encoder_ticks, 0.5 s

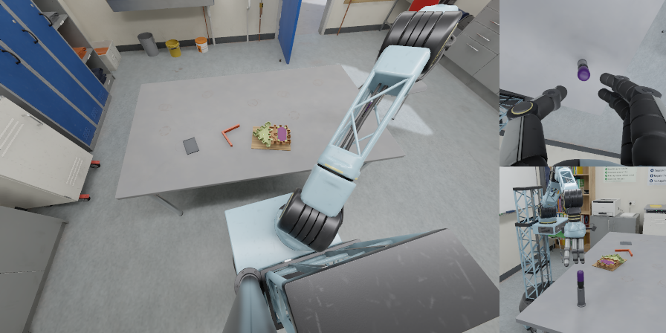R joints 47 51 -17 60 16 69 16, 566 -707 278, 4 -2 -100, 19 -98 3, 57, tips 0 -41 176, 30 38 178, 0 39 178, -30 125 157. Torso joints 504. Base. Camera 3 186 877, 47 -13 -88, -26 -96 0
2579,2627,1856,2732,2226,2828,2233,57,0,-41,176,30,38,178,0,39,178,-30,125,157,504,0,0,2048

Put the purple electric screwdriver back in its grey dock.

done
